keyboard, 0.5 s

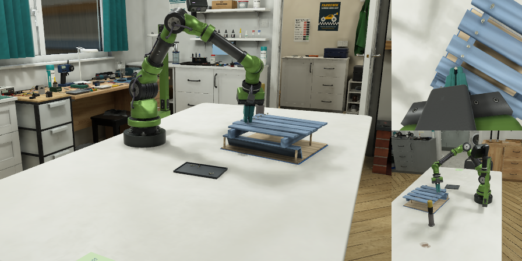R 199 320 1483, -3 95 32, 100 1 6, 6. Camera 430, 0 24 97, 100 0 0

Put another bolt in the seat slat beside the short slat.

> a1 r1 s3 x6
